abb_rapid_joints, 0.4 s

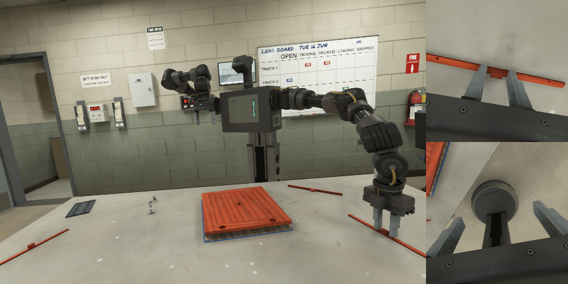R joints 120 18 -83 128 -85 32 -157, 372 -107 353, 0 -1 -100, 0 -100 1, 110. L joints 80 59 -114 46 -62 18 47, 475 684 21, 0 0 -100, 58 81 0, 32. Torso joints 719. Base. Camera 1219 662 428, -75 -64 -16, -64 77 -9
T_ROB_R: MoveAbsJ [119.5,18.2,-83.0,128.1,-84.6,31.9,-156.8], vmax, fine, tool0;
T_ROB_R: g_MoveTo 110.0;
T_ROB_L: MoveAbsJ [80.4,59.4,-113.9,46.4,-62.4,17.6,46.8], vmax, fine, tool0;
T_ROB_L: g_MoveTo 32.5;
Set_torso [719.4];
Set_base [0.0,0.0,0.0];

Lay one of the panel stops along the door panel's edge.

T_ROB_L: MoveAbsJ [80.0,59.1,-113.8,46.1,-62.0,17.7,46.9], vmax, fine, tool0;
T_ROB_L: g_MoveTo 0.5;
Set_base [0.1,0.0,0.0];
